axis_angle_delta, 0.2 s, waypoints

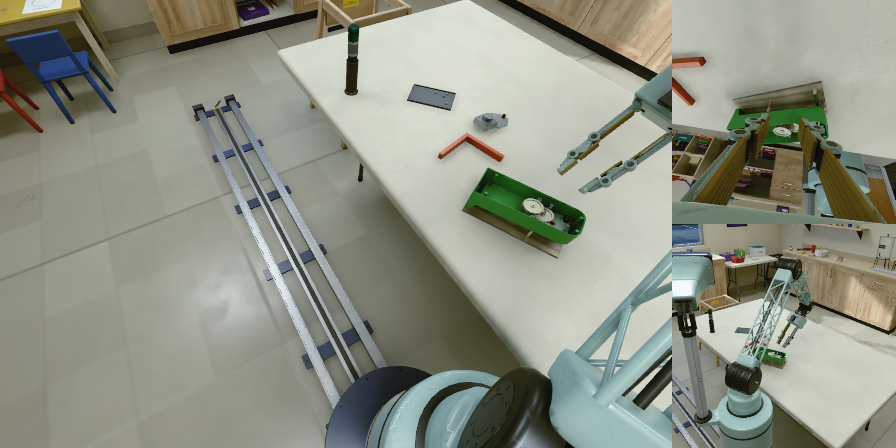R 559 -320 129, -29 58 -76, -87 -49 -4, 51. Base. Head 2 57. Camera 50 213 664, 55 2 -84, 4 -100 0

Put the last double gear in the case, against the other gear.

position: -0.4 0.8 0.1
base: 0.0 0.0 0.0
